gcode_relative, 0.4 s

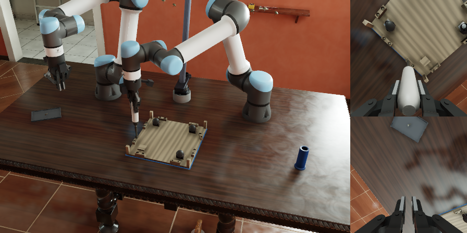R 465 -449 276, 0 0 -100, -87 50 0, 11. L 443 -114 202, -1 0 -100, 75 66 0, 29. Camera 1724 401 1075, -80 -20 -56, -25 97 1

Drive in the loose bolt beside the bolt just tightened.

T2 G91 G1 X-0.5 Y0.2 Z3.4 A0.0 B0.0 C0.0 S0.2
